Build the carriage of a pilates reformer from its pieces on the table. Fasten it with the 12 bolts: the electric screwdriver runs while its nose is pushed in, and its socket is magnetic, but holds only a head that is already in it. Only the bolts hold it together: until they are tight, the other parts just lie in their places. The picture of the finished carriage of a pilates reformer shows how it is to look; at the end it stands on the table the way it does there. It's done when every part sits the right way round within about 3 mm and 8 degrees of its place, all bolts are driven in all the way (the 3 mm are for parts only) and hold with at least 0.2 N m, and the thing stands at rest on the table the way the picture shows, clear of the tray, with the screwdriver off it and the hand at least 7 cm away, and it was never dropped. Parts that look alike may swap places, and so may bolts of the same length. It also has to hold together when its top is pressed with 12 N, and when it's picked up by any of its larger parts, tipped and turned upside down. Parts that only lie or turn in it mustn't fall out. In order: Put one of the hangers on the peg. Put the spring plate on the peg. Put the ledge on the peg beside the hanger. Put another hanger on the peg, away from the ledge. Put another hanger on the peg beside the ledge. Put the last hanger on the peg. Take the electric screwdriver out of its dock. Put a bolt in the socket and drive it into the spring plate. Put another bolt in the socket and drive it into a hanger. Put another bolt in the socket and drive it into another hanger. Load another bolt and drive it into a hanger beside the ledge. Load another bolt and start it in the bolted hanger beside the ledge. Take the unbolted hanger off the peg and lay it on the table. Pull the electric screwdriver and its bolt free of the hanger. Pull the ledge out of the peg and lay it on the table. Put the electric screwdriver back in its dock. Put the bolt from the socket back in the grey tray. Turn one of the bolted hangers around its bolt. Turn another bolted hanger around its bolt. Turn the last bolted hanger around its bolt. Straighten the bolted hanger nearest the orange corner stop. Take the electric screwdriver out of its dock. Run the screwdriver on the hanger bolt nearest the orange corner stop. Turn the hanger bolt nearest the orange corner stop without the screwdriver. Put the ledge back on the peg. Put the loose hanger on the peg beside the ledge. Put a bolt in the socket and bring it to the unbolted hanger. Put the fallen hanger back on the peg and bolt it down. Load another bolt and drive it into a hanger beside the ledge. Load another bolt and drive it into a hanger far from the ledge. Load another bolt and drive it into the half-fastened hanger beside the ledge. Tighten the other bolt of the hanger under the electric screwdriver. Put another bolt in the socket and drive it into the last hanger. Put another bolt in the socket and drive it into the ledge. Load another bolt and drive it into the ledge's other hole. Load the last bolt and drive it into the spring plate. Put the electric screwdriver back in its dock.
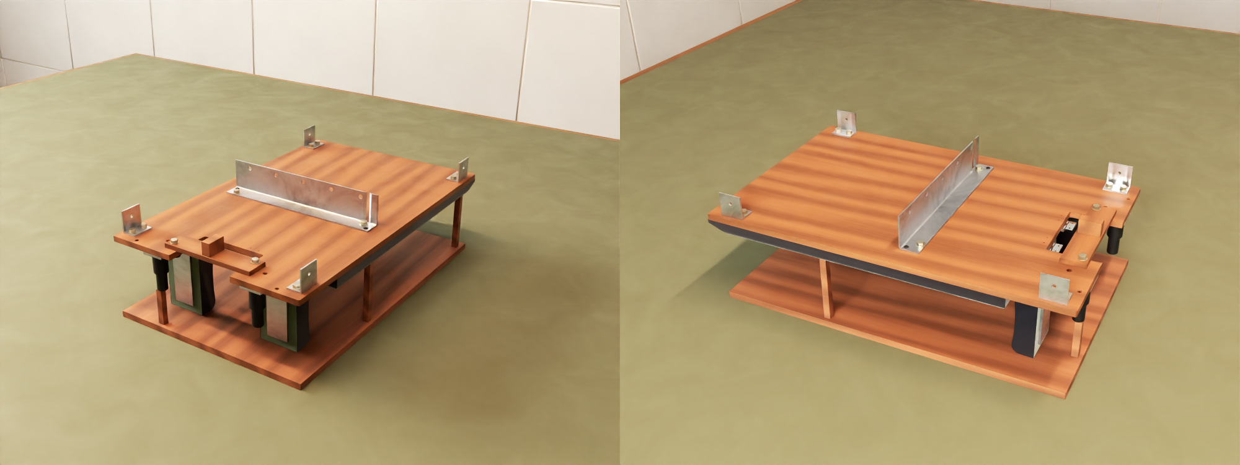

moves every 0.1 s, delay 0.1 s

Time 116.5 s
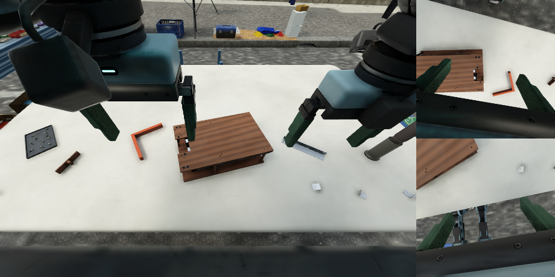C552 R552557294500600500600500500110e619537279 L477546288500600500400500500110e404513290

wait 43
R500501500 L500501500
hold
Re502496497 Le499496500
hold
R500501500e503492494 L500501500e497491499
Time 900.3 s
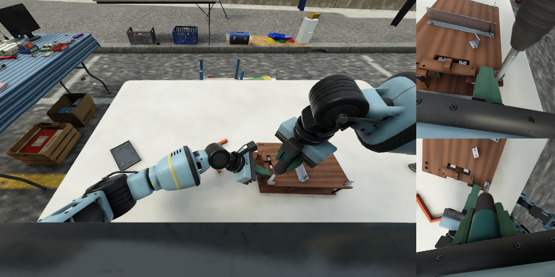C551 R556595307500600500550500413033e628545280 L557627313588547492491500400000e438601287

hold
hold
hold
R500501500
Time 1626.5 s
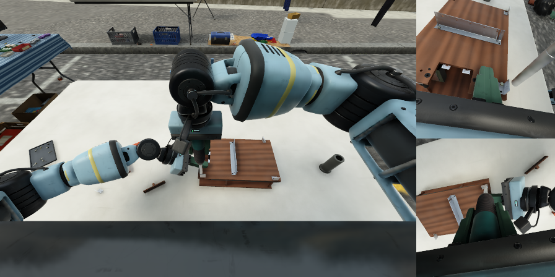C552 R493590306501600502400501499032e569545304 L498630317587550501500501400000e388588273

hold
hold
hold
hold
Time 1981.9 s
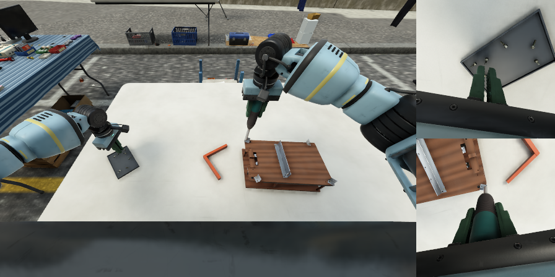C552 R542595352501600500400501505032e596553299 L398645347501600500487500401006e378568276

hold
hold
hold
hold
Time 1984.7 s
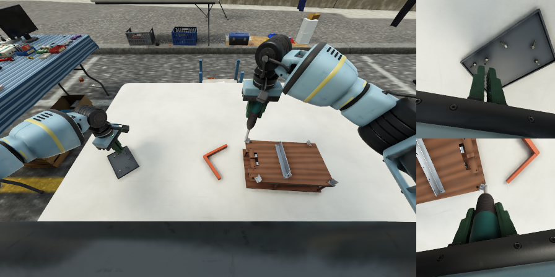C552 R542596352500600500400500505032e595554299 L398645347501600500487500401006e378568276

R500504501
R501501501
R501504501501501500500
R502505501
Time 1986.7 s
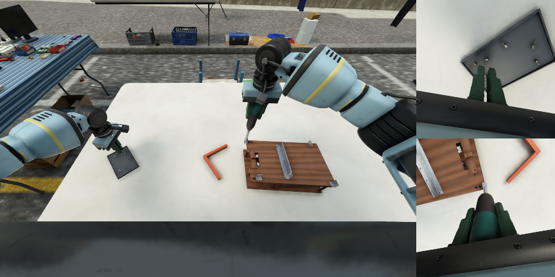C552 R542597352500600500400500507032e596555299 L398645347501600500487500401006e378568276

R500498500
R500494500
hold
R500498500
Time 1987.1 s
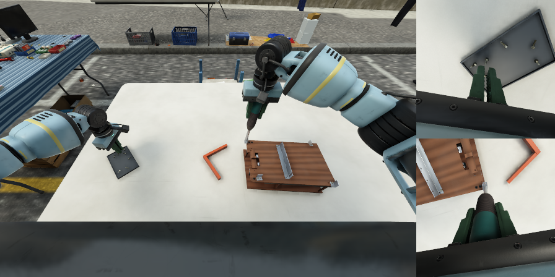C552 R542596352500600499400500507032e596554299 L398645347501600500487500401006e378568275

hold
R500500500
hold
hold
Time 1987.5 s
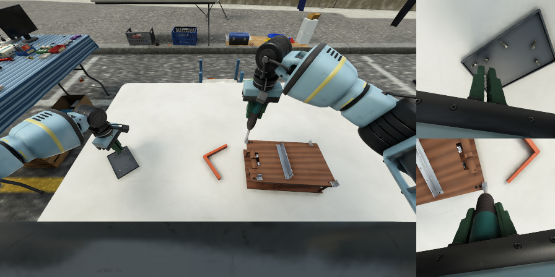C552 R542596352500600499400500507032e596555299 L398645347501600500487500401006e378568275

hold
R500500500
hold
hold
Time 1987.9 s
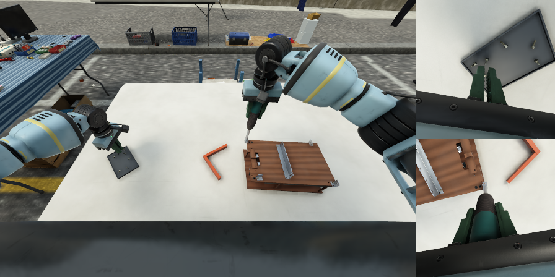C552 R542596352500600499400501507032e596554299 L398645347501600500487500401006e378568276

hold
hold
hold
hold
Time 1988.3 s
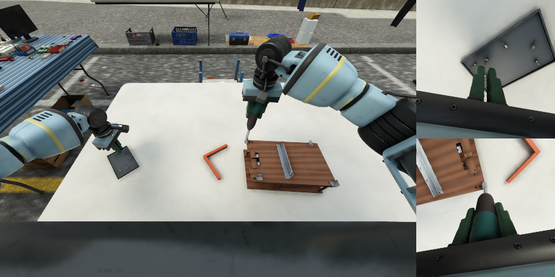C552 R542596352500600499400501507032e596555299 L398645347501600500487500401006e378568276

R500499500
R500496501
R500495501
hold
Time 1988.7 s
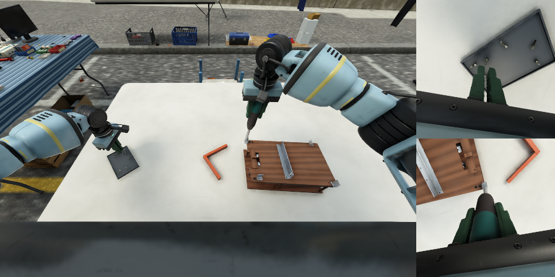C552 R542595353500600499400500507032e595554299 L398645347501600500487500401006e378568275

hold
R500498500
hold
hold
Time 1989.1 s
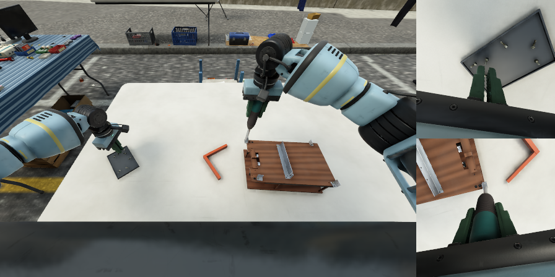C552 R542595353500600499400500507032e595554299 L398645347501600500487500401006e378568275

hold
hold
hold
hold
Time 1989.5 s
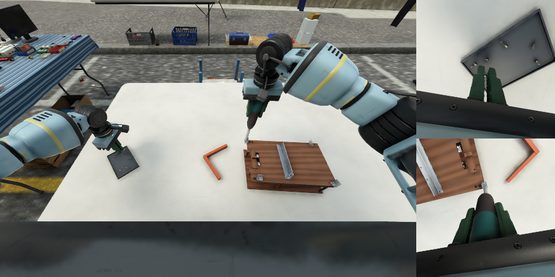C552 R542595353500600499400500507032e595554299 L398645347501600500487500401006e378568275

hold
hold
hold
hold
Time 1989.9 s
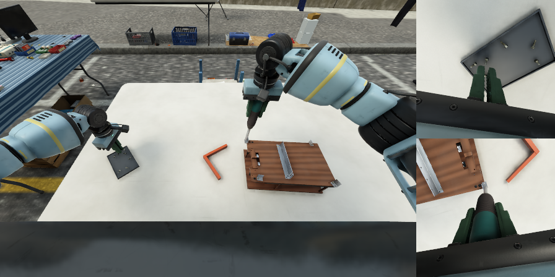C552 R542595353500600499400500507032e595554299 L398645347501600500487500401006e378568275

hold
hold
hold
hold
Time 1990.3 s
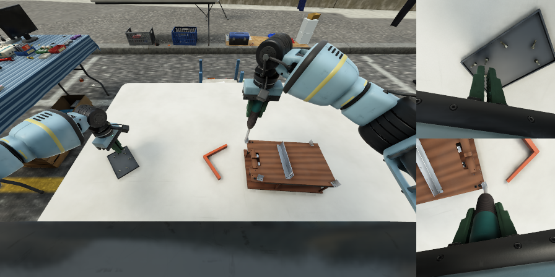C552 R542595353500600499400500507032e595554299 L398645347501600500487500401006e378568275

hold
hold
hold
hold
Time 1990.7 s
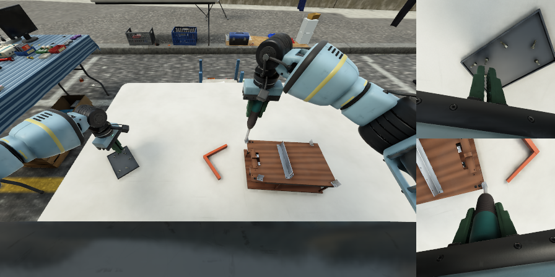C552 R542595353500600499400500507032e595554299 L398645347501600500487500401006e378568275

hold
hold
hold
hold
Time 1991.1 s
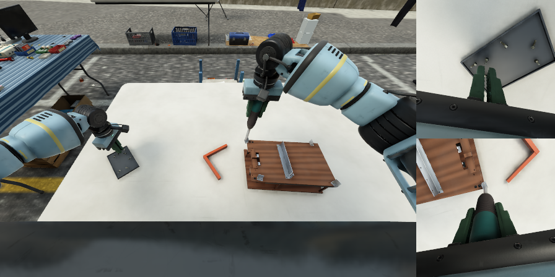C552 R542595353500600499400500507032e595554299 L398645347501600500487500401006e378568275

hold
hold
hold
hold
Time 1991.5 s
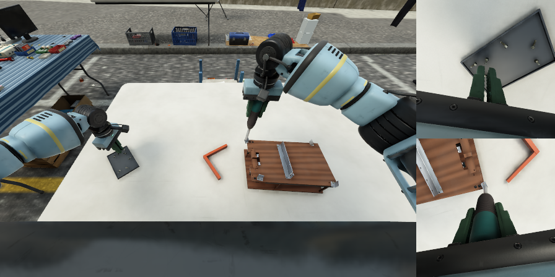C552 R542595353500600499400500507032e595554299 L398645347501600500487500401006e378568275

hold
hold
hold
hold
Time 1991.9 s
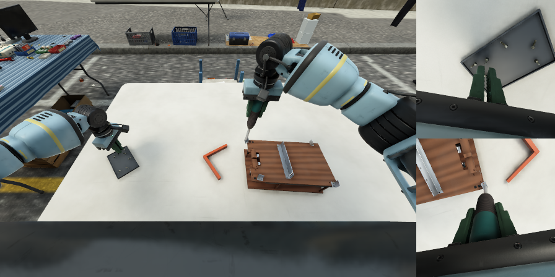C552 R542595353500600499400500507032e595554299 L398645347501600500487500401006e378568275

hold
hold
hold
hold
